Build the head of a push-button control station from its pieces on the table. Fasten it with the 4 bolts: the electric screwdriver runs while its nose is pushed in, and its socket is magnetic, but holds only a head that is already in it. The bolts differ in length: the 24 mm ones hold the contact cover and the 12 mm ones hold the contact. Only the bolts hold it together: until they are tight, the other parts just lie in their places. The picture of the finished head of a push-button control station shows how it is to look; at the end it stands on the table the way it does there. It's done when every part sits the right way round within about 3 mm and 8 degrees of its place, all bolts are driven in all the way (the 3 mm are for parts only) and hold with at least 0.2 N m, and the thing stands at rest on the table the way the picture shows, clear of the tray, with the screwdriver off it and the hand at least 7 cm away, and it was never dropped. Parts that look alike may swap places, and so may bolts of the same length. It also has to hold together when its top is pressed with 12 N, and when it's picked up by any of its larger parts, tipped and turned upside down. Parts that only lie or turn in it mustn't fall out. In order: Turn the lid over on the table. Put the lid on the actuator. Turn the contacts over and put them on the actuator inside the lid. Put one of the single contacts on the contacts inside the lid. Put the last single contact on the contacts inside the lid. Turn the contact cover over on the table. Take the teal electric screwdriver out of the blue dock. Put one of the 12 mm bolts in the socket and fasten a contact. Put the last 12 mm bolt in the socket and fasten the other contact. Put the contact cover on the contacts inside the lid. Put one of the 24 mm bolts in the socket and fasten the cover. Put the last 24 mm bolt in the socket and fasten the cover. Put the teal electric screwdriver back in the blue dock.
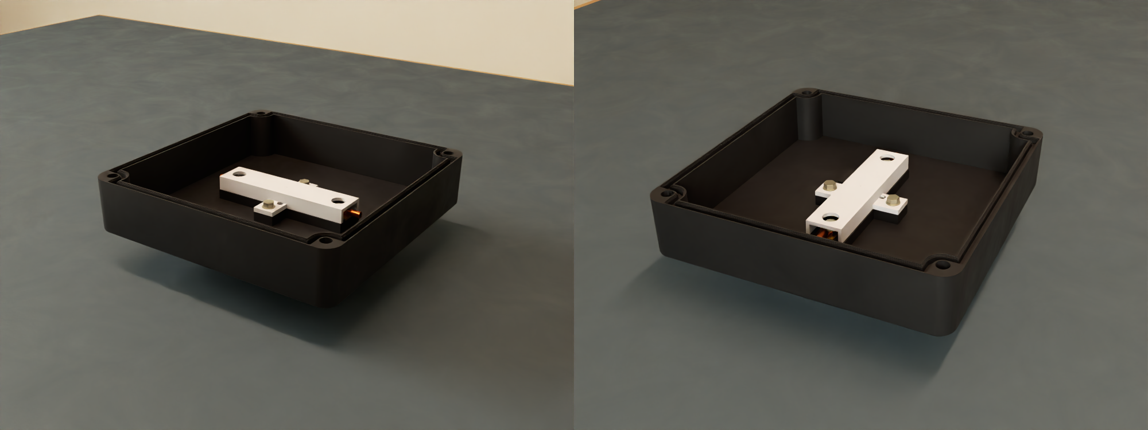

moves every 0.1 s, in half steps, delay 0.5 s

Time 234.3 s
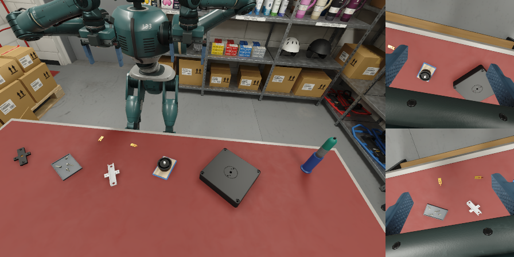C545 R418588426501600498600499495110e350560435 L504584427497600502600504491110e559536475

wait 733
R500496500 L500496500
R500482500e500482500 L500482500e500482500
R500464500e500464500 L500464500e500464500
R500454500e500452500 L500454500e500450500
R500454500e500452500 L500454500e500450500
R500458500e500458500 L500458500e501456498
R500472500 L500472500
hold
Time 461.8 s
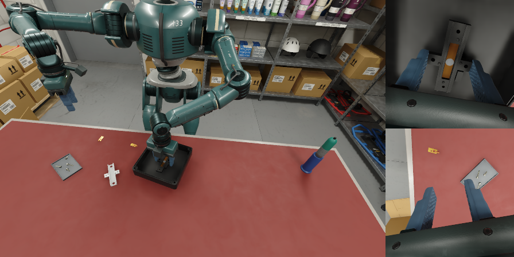C545 R397610383498600498530499405040e349555440 L483661357498600502594503465058e546582387

L498504499
L500506500
hold
hold
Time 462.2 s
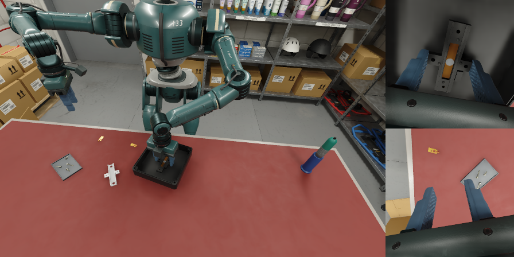C545 R397610383498600498530499405040e349555440 L483661357498600502594503466058e546582387

L500508500
hold
hold
hold
hold
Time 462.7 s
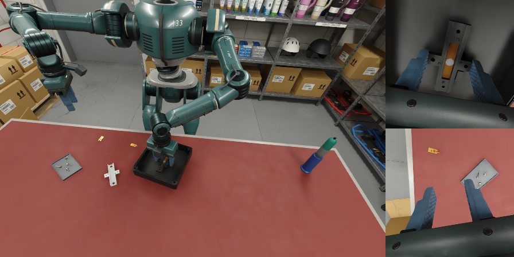C545 R397610383498600498530499405040e349555440 L483661357498600502594503465058e546582387

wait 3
L500506500
L500502500
L500500500
hold
L501502498
L503502497
hold
L501502503
L498500504500500500500
L498500499
L499500497
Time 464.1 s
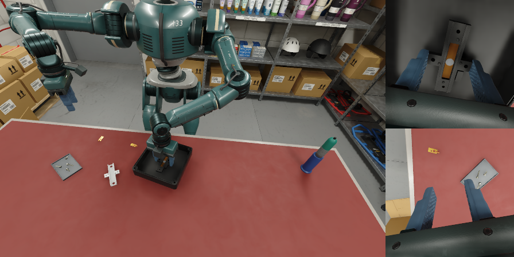C545 R397609383498600498530499405040e349555440 L483661357497600502594503465058e546582387

L503500499
L504500502
L499500502
L496500500
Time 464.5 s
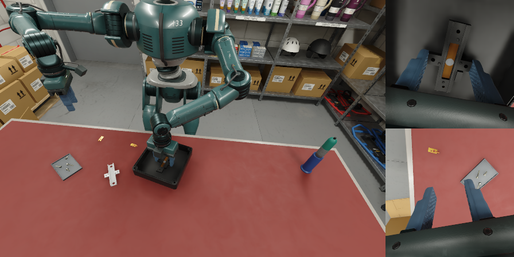C545 R397610383498600498530499405040e349555440 L484662357497600502594503466058e546582387

L499500497
L503500497
L502500501
L500502504
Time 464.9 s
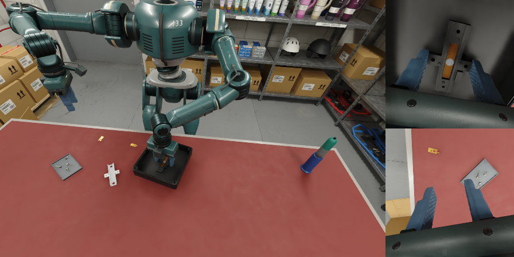C545 R397610383498600498530499405040e349555440 L484662357497600502594504465058e546582387

L497502501
L496502498
L498500499
L500500500
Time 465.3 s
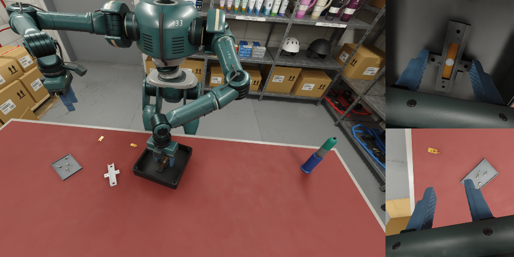C545 R397610383498600498530499405040e349555440 L484662357497600502594504465058e546582387

hold
L500502500
hold
hold
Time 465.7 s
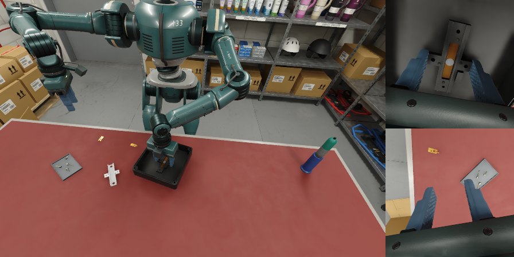C545 R397610383498600498530499405040e349555440 L483662357498600502594503466058e546583387

hold
hold
hold
hold
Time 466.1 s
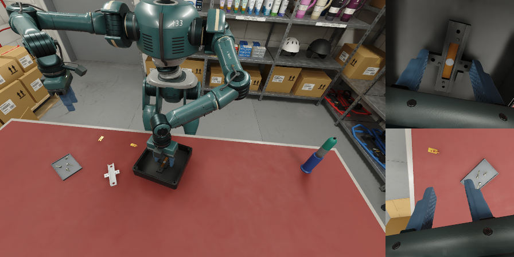C545 R397610383498600498530499405040e349555440 L483662357497600502594503465058e546583387

hold
hold
L500502500500500500515
L500502500500500500512
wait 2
L500498500
L500490500
L500478500
L501462498
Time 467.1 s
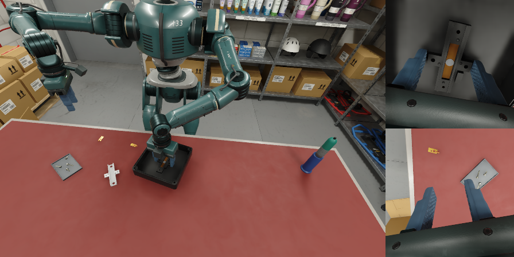C545 R397610383498600498530499405040e349555440 L483662357498600502594503465070e546583387

L501450498
L501450498
L500462500
L501476498
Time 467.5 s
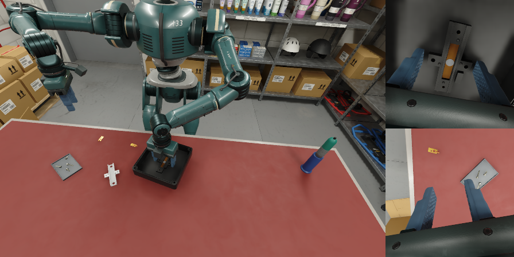C545 R397610383498600498530499405040e349555440 L483661357498600502594503465070e546582387

L500490500
hold
hold
hold
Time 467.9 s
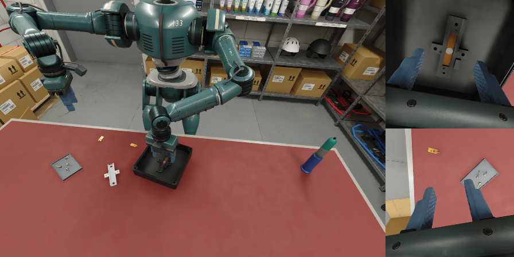C545 R397610383498600498530499405040e349555440 L484652356497600502594503465070e548577386

hold
hold
hold
hold
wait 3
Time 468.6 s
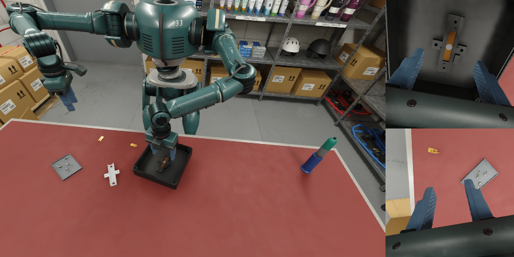C545 R397610383498600498530499405040e349555440 L484649356497600502594503465070e548576386

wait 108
R500504500500498500500 L504498502
R501516503500490500500 L512492503
R499532506500478500503 L525482507
R500554509500462500500 L544472510
R500572511499450502484 L560462513
R501584513499442502500 L573454517
R500590515500438500479 L580450517
R502590516500434500500 L581448520
R502594516500432500500e502522494 L580446517
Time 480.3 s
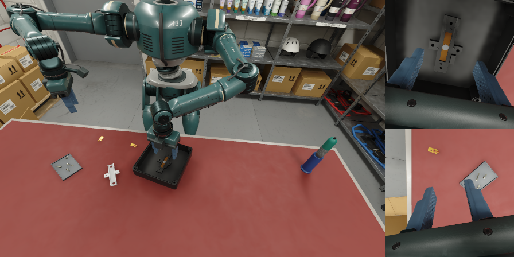C545 R397614384499600498540499408043e348557440 L487647357497600502594503465070e554574387

R501594518500430500500 L581448520
R499592517500436500500 L583448519
R500576511500454500500 L582448518
R500558504500472500500 L580444517
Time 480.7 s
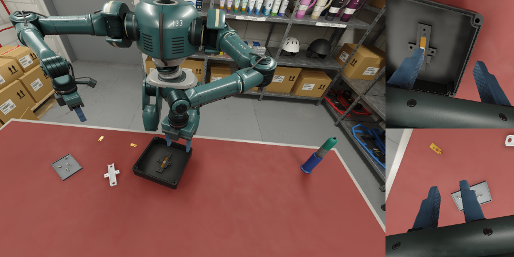C545 R396632387499600497575499433021e348563440 L503637361497600502594503465070e570568393

R499542502 L584446517
R499526502 L582450516
R499512502500500500500 L575454513502500501500
L560464513
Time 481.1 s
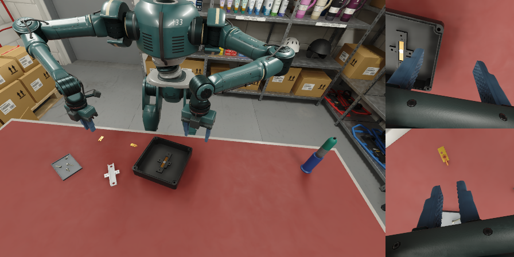C545 R396651390500600498597499475021e349568438 L520626365497600502594503465070e585563403

L542476509
L524486506
hold
hold
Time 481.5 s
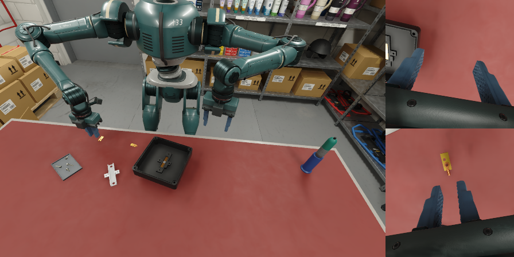C545 R396659390501600498599499483021e350570437 L537615369497600502594504465070e596560415

hold
hold
hold
hold
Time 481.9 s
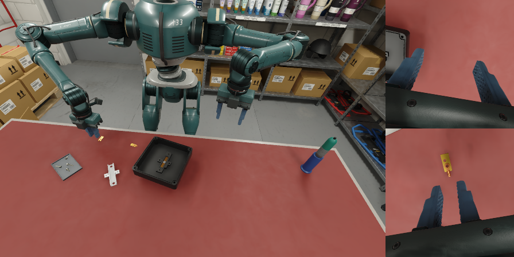C545 R396659390501600498599499483021e350570437 L544610370497600503594504465070e599559420

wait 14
R500502500498500499503
R502510501
R502520501500500500491
R501532498
R499538497e508510486
R498534499
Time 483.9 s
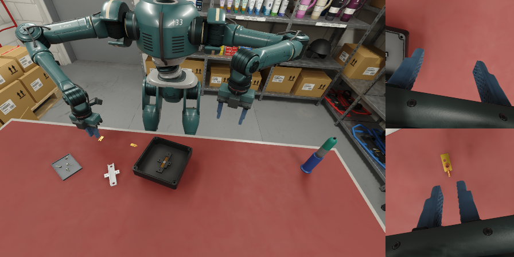C545 R396659390501600498599499483021e350570437 L544610370497600503594504465070e599559420

R498526499
R498520499
R500516500
R500510500
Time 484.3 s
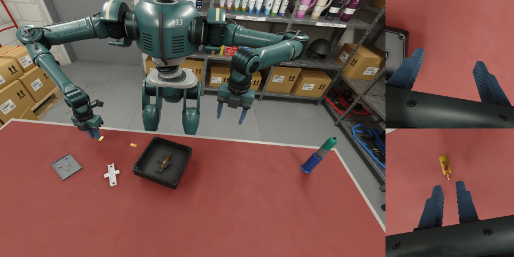C545 R396664390501600498599499483015e351573435 L544610370497600503594504465070e599559420

R500504500
hold
R500500500498500499485
hold
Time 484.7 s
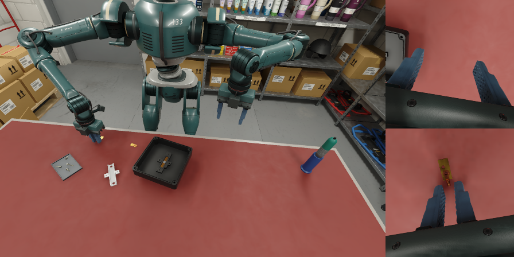C545 R396670390501600497599499483015e352574434 L544610370497600503594504465070e599559420

hold
hold
hold
hold
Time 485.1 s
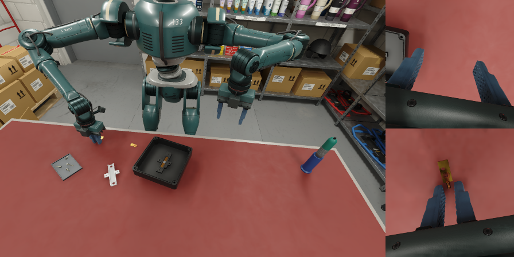C545 R396671390501600497599499483014e352574434 L544610370497600503594504465070e599559420

hold
hold
hold
hold
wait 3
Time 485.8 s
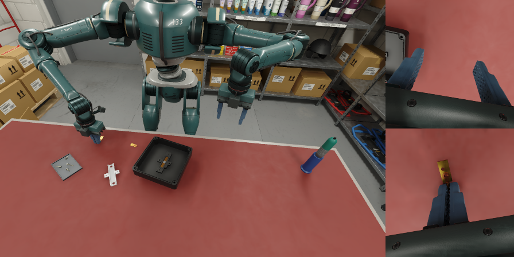C545 R396671390501600497599498483003e352574434 L544610370497600503594504465070e599559420

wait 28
R500496500 L504500500
R500488500 L514500497
R500476500 L529500498
R503462499 L549500497501500498500
R511454496502502501500 L561500496
R531456485 L552500496
R552464475500502500500 L534502497
R572470466500504500500
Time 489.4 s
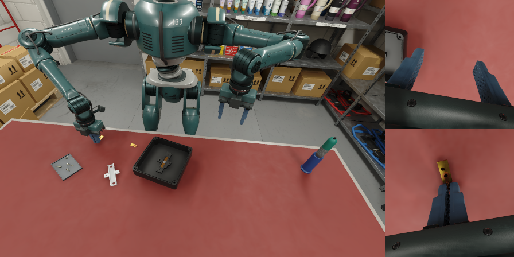C545 R396668390501600497599498483003e351573435 L547610370497600503594504465070e600559421

R581474459500506500500 L504500500
R586476457500506500500
R589476456500504500500e559496430
R587478455500504500500
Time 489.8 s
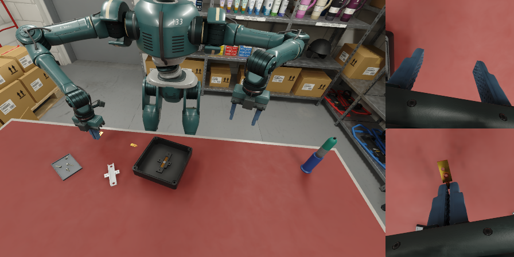C545 R402659387501600497598499482003e353571432 L558610369497600503594504465070e603560427

R586478452498504499500
R588478453498506499500
R590476454500506500500
R588476458500506500500
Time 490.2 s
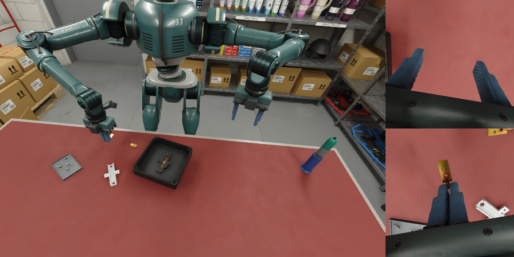C545 R419654378500600497598499478003e363571417 L558610369498600503594503465070e604560427

R587476459
R587478459498504499500
R588480458500504500500
R585480456500506500500
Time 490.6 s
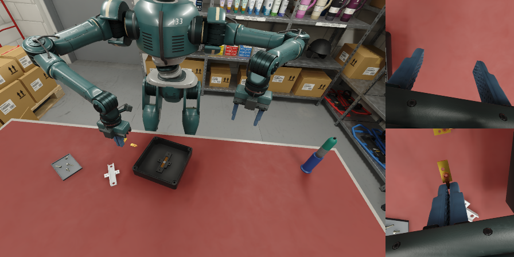C545 R438649369500600497597499474003e378571405 L558610369498600503594503465070e603560427

R577484459
R557500470498502499500
R534518482498502499500
R515528491
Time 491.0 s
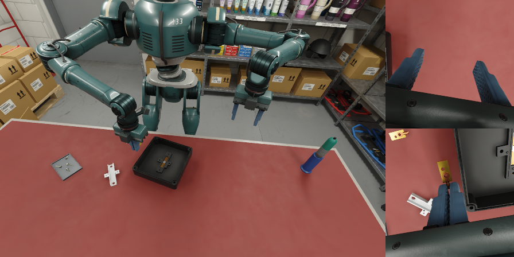C545 R456645360500600497596499471003e396571397 L558610369498600503594503465070e603560427

R503524497
R498514499
hold
hold
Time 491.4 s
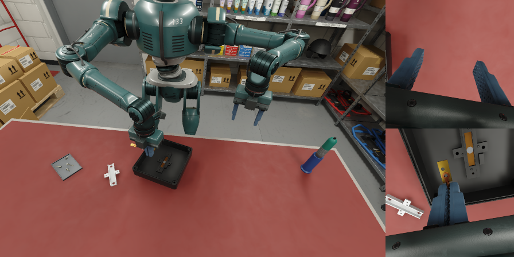C545 R469644354500600497595499469003e409573394 L558610369498600503594503465070e603560427

hold
hold
hold
hold
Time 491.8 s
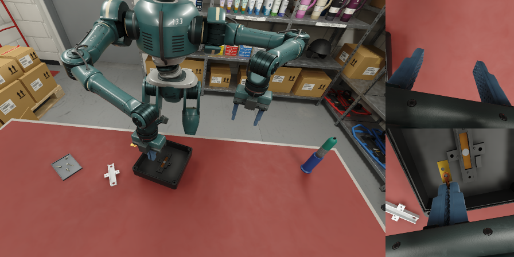C545 R469648353500600497595499469003e410575394 L558610369498600503594503465070e603560427

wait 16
R502504496
R505510489
R512520477
R518528464
R521532461
R520530463
R514524473
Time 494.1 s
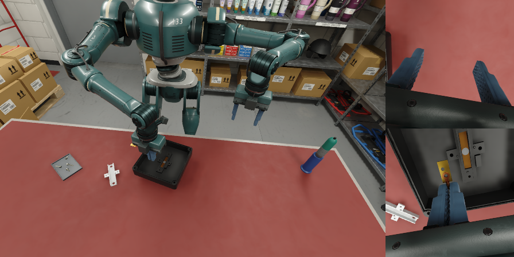C545 R470648352500600497595499469003e412575394 L558610369498600503594503465070e603560427

R506520485
R502516496
R500514500
R500510500
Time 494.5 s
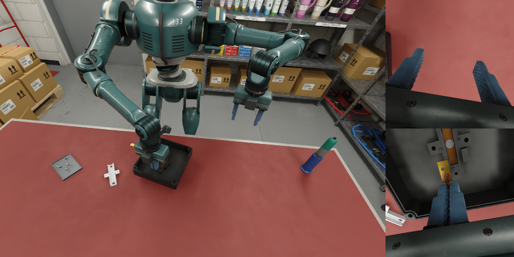C545 R474655345500600497595499469003e423580395 L558610369498600503594503465070e603560427

R500508500
R501504498
hold
hold
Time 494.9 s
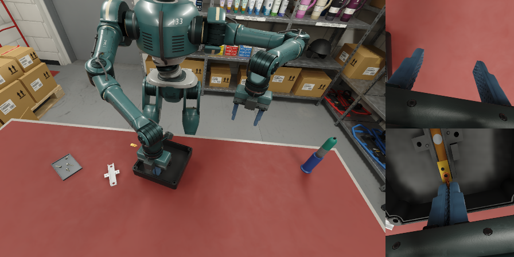C545 R474658343500600497595499469003e426582395 L558610369498600503594503465070e603560427

R499500502
hold
R498498499
hold
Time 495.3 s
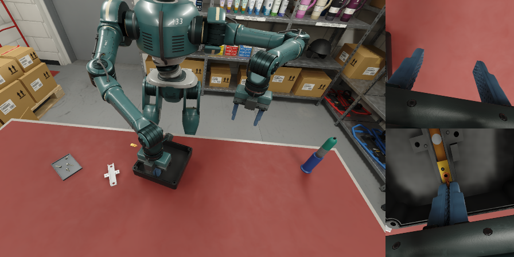C545 R475659343500600497595499469003e427583396 L558610369498600503594503465070e603560427

R500500500
R502502501
hold
hold
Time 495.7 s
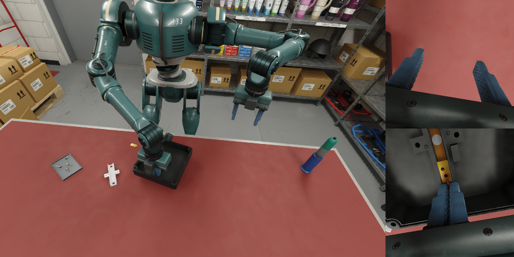C545 R474659343500600497595499469003e427582396 L558610369498600503594503465070e603560427

hold
hold
hold
hold
hold
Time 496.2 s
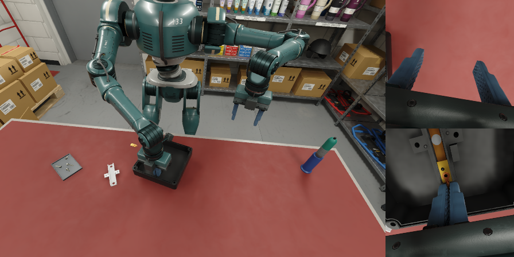C545 R475659343500600497595499469003e427583396 L558610369498600503594503465070e604560427

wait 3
R500500500497498501500
R498498499495498502500
hold
R498500499
R501502498
hold
hold
R499500502498500499500
hold
